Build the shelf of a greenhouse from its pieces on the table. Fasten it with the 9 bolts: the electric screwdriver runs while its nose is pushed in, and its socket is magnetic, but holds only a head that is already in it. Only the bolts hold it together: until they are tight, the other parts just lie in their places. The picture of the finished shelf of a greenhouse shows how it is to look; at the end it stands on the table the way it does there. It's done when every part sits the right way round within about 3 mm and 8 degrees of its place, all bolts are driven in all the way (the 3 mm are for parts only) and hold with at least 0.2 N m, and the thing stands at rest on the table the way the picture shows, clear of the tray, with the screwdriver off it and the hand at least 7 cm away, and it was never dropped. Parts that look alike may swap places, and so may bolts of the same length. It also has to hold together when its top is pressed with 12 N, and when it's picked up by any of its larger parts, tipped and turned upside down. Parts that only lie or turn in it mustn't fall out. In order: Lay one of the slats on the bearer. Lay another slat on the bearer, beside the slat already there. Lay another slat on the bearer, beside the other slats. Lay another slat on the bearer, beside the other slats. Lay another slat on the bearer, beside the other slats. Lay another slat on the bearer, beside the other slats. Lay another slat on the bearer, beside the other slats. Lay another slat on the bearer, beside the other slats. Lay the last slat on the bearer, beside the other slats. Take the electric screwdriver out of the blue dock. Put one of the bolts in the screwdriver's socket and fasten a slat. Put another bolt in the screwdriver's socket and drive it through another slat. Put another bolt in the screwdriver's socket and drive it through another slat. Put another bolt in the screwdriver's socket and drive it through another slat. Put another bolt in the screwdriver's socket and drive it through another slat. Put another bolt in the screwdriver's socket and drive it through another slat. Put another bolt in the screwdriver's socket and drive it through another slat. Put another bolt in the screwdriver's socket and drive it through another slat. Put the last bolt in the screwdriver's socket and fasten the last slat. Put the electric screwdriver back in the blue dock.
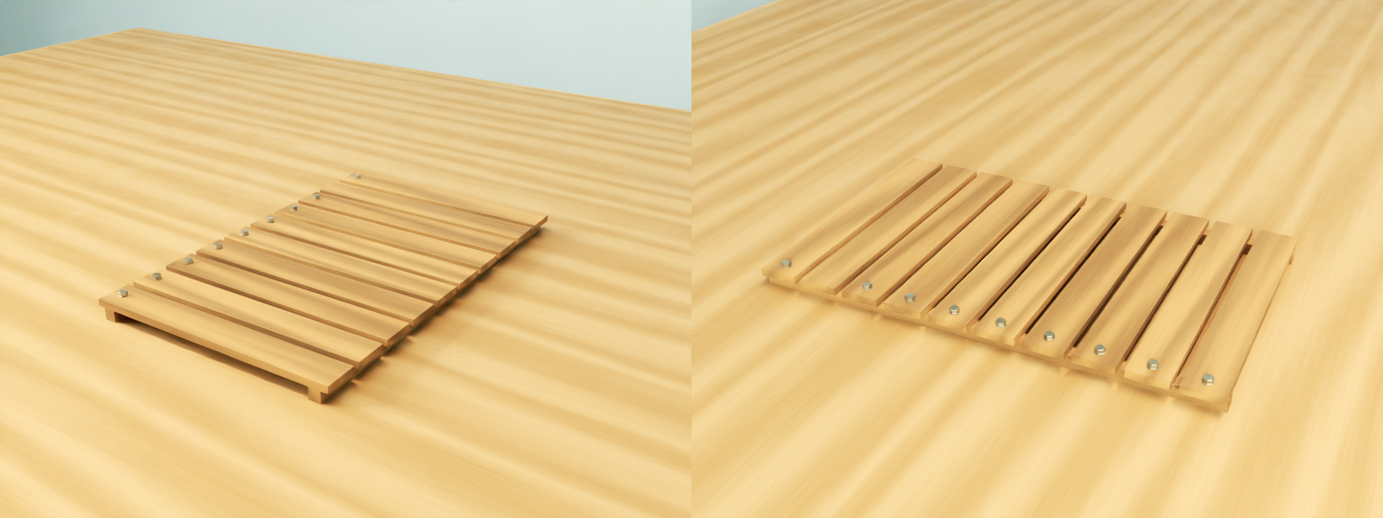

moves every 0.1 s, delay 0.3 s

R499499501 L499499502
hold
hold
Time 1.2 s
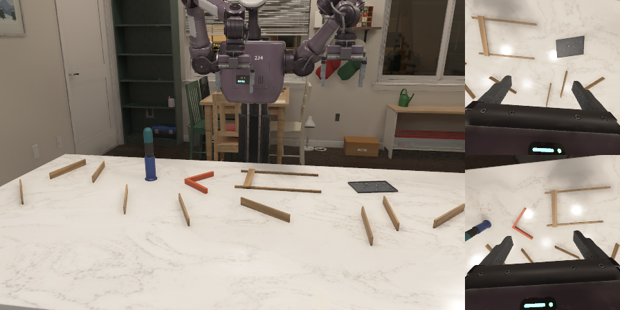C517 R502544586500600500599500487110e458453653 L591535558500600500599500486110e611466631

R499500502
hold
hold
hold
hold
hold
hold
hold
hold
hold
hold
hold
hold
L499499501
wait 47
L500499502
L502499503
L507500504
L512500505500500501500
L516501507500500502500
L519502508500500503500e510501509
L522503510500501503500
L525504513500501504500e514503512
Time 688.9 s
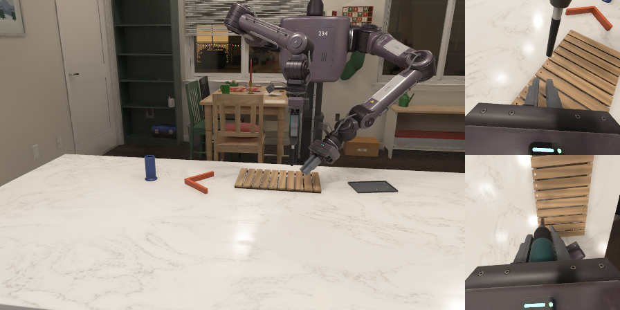C517 R555575556500600500514500599033e507479608 L566611559429565472463500593012e673519596

L555503498509506471500
L556502498508514469500
L558502498506522469500
L557500498503528473500e480485491
Re504500498 L555499497501532479500e492495497
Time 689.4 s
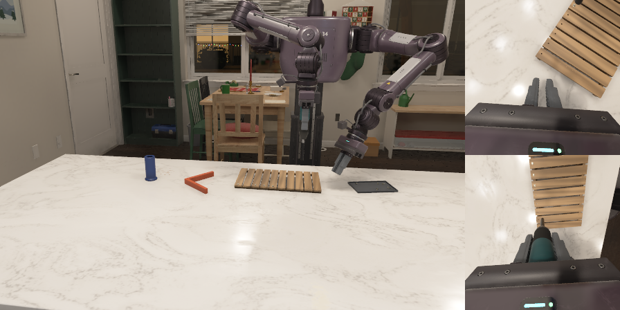C517 R562571557500600500514500599033e511477607 L592612558453587483466500594012e679504595

L553500497500534486500e505501502
L550503496499533492500
L547512497499531496500
L540514495500527499500
L530515498500520500500
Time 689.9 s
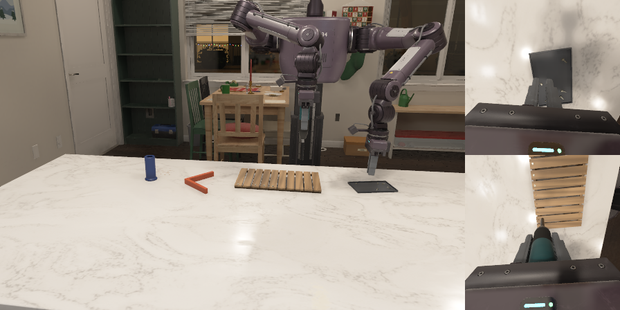C517 R561570556500600500514500599033e511477607 L626612556496600500520500598012e675497593

L519510500500513500500
L509504501500506499500
hold
hold
hold
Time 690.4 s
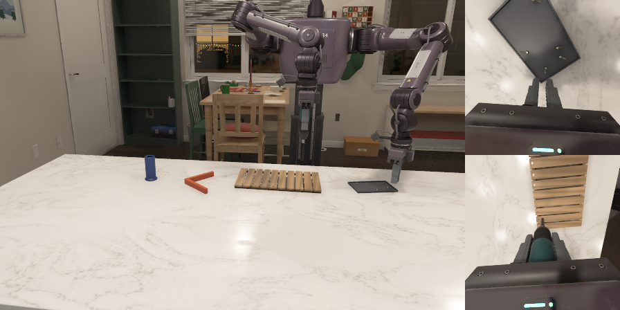C517 R562571557500600500514500599033e511478608 L645619555499600501560500580012e681497596

hold
hold
hold
hold
hold
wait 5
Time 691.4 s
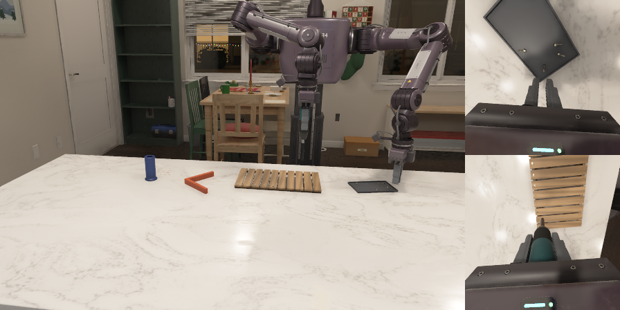C517 R561571557500600500514500599033e511478607 L646620555500600501561499579012e680497596

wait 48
L498500502
L495502506
L491504509499501500500
L489506511
L489507512
L493507508
L497507503
L500505501
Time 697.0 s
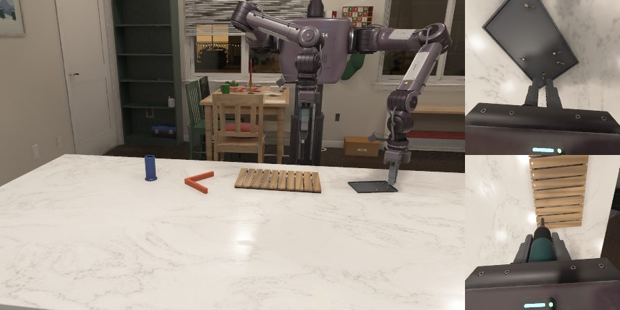C517 R562571557500600500514500599033e511478607 L642622558500600500562500579012e680498595

L500503501
R500498502 L500502501
hold
L500500501
L500500501500500500497
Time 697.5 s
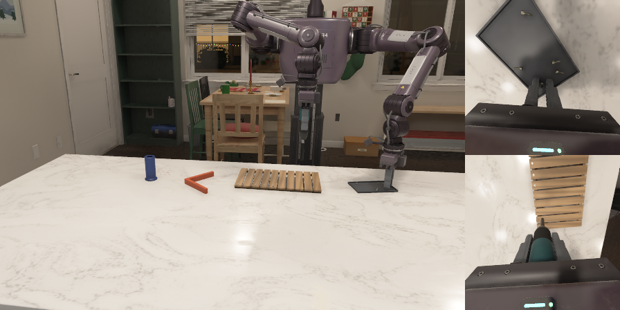C517 R562571557500600500514500599033e511478607 L641625559500600500562500579012e678500595

L499500501500500500508
hold
hold
L499499502500499500497
L497499503500492500497
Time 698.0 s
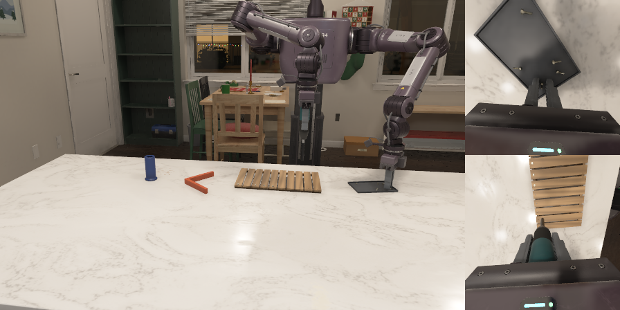C517 R562571557500600500514500599033e511478607 L641626559500600500562500579012e678501595

L494499504500486500500
L492499504500483500500
L492499503500484500500
L495499502500491500504e499508500
L499499501
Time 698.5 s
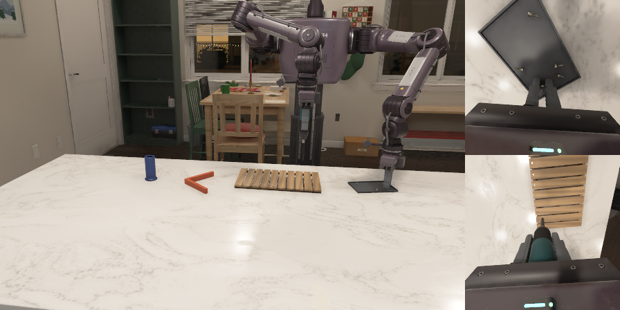C517 R562571557500600500514500599033e511478607 L640626560500600500552500585009e678502595

L504499500
L507499498
L508499497
L507499498
L503500499
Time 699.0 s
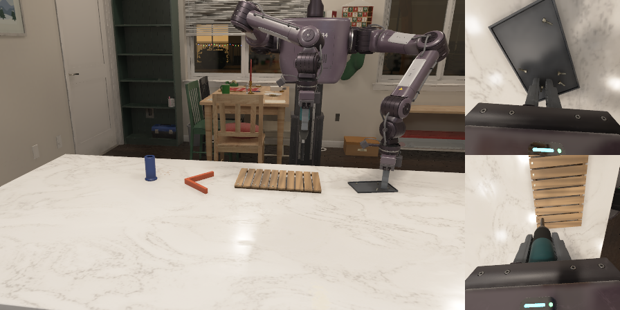C517 R562571557500600500514500599033e511478607 L638626560500600501539500592011e679504595

L500501500
hold
hold
L499500501500500500497
hold
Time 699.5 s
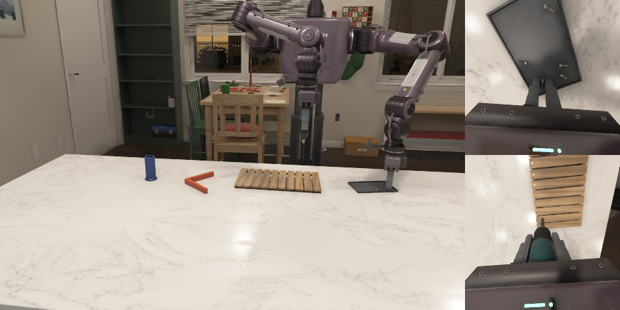C517 R562571557500600500514500599033e511478607 L641627559500600501539500592011e680504596

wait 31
L500500502500500500505
hold
hold
hold
L499499502
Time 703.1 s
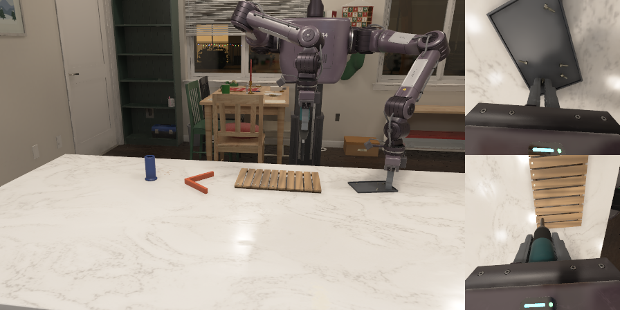C517 R562571557500600500514500599033e511478607 L641627559500600500539500592007e680504596

L499496502
L501492501
L504487499
L506485498
L507486497
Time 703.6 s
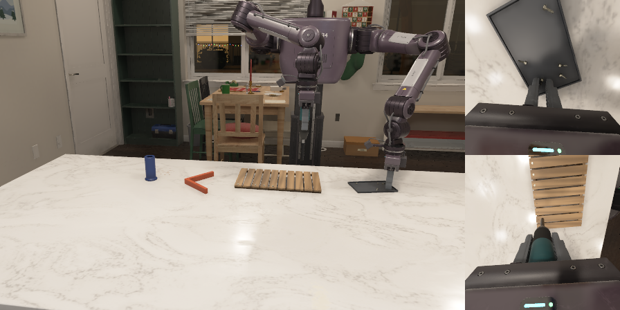C517 R562571557500600500514500599033e511478607 L641626559500600501539500592012e680504596

L506490498
L503496500
hold
hold
hold
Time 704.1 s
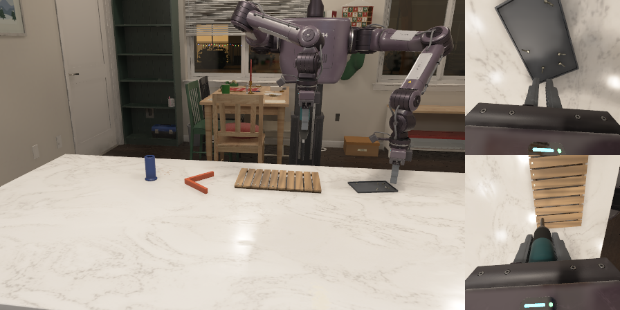C517 R562571557500600500514500599033e511478607 L645620557500600501539500592012e683500598

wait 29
L498500502500501500500
L493504504499506500500
L489508505499510500500
L491510504500507500500
L495510503500503500500
L499507502
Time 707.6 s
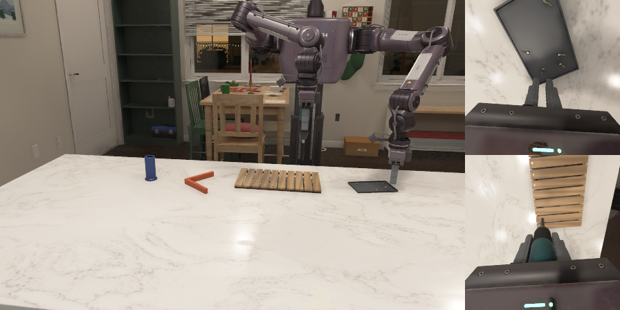C517 R562571557500600500514500599033e511478607 L644621558500600500543500590012e683500597

L500503501
hold
L500500502
L500500501
L500500501500500500497
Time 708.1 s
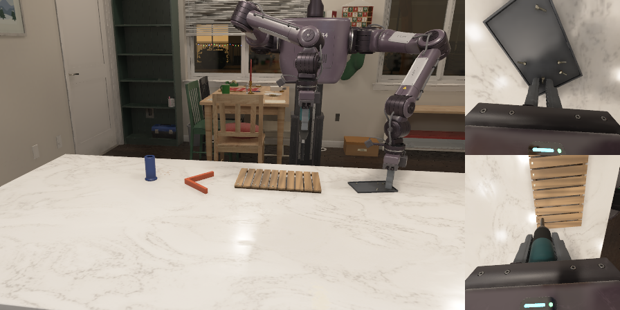C517 R562571557500600500514500599033e511478607 L641626558500600500549500587012e680503596

L499499501500500500508
hold
hold
L499499502500500500497
L497499504
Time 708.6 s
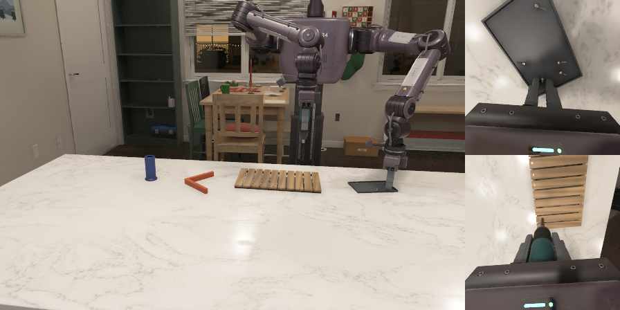C517 R562571557500600500514500599033e511478607 L642626558499600500549500587012e680503596

L495500505
hold
L499499502500500499504
L503500499
L504500498
